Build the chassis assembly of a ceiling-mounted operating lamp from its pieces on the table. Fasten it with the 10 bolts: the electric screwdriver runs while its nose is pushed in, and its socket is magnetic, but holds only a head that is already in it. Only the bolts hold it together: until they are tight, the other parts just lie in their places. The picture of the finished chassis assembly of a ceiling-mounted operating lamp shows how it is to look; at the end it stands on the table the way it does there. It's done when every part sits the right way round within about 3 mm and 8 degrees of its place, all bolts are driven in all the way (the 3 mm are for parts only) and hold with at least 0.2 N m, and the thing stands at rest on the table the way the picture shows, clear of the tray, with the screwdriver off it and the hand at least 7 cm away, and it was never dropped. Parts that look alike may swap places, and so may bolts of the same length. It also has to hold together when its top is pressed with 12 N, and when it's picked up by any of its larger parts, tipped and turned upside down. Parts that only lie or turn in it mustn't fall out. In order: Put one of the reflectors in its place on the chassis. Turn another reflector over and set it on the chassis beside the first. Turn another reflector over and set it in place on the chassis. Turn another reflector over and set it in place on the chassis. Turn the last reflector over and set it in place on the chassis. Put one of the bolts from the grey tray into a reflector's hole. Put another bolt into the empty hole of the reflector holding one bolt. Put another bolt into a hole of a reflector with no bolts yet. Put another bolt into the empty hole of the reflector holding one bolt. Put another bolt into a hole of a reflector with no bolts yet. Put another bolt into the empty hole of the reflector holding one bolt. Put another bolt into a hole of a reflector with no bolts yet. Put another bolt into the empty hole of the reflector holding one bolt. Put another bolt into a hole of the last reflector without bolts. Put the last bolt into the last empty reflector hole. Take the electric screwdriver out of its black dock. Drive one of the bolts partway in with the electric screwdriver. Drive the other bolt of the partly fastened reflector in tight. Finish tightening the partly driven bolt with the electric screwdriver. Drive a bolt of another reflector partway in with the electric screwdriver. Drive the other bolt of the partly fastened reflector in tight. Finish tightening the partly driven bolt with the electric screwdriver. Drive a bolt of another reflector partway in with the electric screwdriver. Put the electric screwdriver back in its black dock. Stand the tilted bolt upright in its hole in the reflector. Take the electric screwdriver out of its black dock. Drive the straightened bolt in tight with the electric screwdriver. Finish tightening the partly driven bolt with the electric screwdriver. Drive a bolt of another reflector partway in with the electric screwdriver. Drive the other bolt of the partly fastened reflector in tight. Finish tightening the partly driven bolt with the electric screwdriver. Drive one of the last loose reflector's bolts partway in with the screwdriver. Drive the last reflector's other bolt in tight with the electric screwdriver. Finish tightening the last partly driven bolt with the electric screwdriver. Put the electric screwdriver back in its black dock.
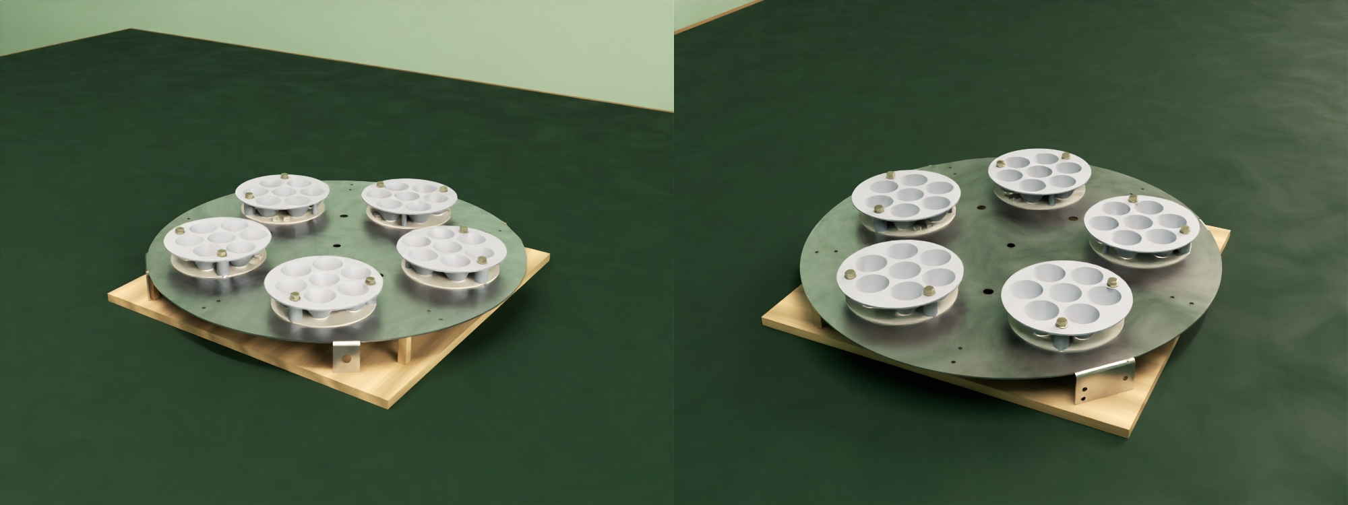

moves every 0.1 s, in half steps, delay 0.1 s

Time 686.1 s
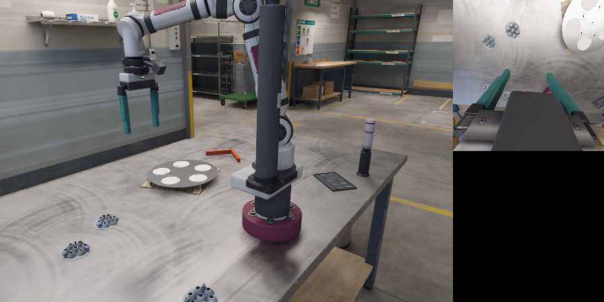C519 R447555459500600501564499577080

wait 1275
R501502494
R501508478498498500500
R504516458496496497500
R508526439492494497500
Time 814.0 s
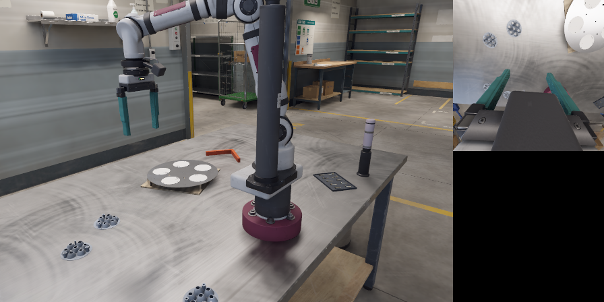C519 R447557455501600500563500578080

R510536425490494497500
R512542413490494497500
R513548407491492495500
R511552407491492493500
